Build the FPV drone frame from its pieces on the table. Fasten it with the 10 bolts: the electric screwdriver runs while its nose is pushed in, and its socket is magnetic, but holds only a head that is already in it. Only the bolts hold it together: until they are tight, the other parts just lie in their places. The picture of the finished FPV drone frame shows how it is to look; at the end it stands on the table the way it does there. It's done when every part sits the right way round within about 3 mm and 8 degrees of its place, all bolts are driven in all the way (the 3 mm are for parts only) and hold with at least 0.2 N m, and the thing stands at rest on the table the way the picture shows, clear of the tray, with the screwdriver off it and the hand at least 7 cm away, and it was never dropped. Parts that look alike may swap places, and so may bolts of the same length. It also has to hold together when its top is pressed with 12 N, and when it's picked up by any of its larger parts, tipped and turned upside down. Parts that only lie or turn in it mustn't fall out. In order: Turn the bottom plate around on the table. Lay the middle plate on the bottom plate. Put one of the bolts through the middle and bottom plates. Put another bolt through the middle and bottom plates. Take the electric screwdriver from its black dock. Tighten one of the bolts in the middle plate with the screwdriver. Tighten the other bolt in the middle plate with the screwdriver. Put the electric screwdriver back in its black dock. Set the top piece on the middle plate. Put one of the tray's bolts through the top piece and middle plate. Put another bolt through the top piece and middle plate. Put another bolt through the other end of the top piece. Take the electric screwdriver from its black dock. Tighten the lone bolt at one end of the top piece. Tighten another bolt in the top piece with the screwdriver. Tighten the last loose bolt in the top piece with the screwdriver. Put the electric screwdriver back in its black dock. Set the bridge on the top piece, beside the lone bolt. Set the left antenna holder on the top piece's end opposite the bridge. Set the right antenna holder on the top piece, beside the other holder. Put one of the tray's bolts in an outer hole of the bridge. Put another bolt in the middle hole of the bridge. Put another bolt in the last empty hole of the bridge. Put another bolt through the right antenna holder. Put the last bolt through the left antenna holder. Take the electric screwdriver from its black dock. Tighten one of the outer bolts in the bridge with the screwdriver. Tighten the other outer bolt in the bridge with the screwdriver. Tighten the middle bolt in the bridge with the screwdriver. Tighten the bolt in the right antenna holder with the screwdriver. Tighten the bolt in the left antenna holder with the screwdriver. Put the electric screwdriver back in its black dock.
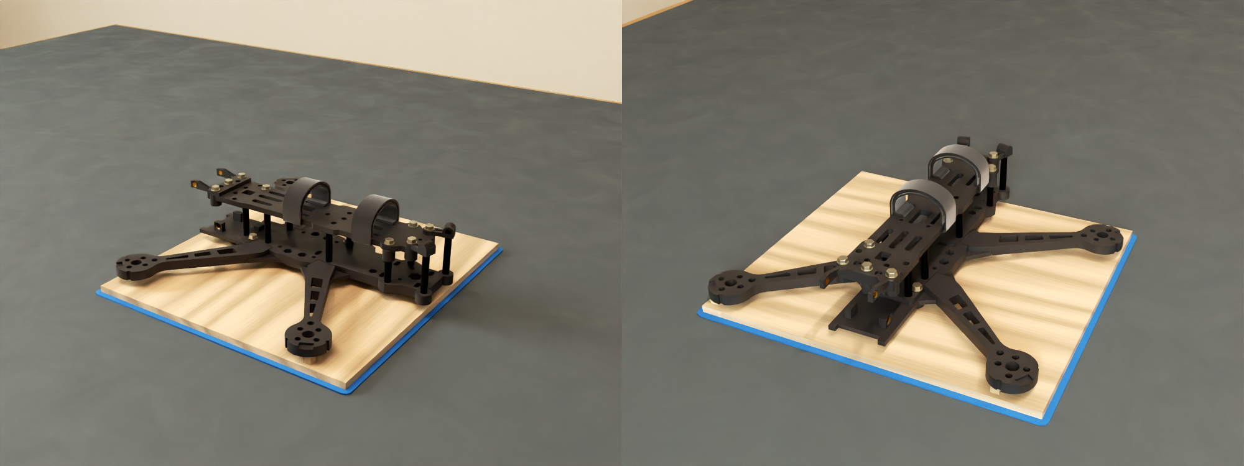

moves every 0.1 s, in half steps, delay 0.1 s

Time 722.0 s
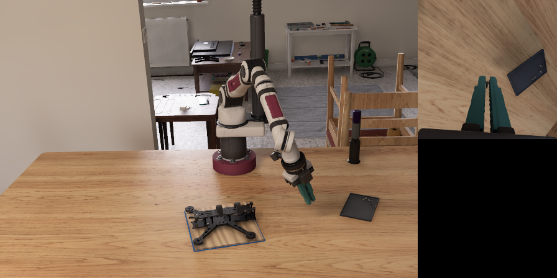C523 R560690568540589523583454532006

R406494471532572485500
R406492475534572485500
R406492478535572480500
R406494482536570479500
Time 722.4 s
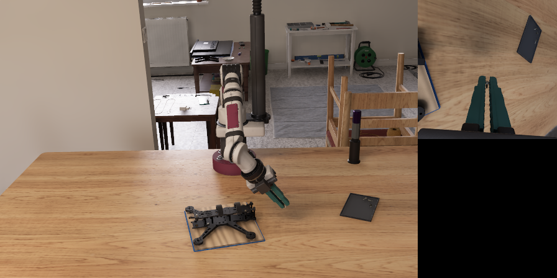C523 R540688562562577516578443474006

R405494484537570477500
R406492489536568476500
R406494497535566473500
R407494502537566470500
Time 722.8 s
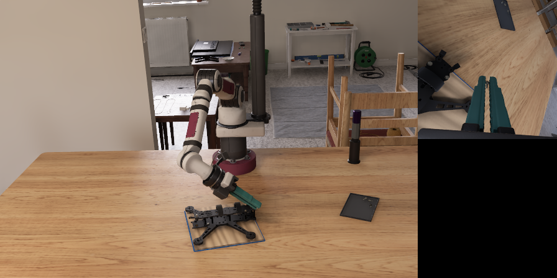C523 R522686560578563501547443432006

R405492505538564465500
R405492508536562464500
R407492512536562461500
R409492516534560458500
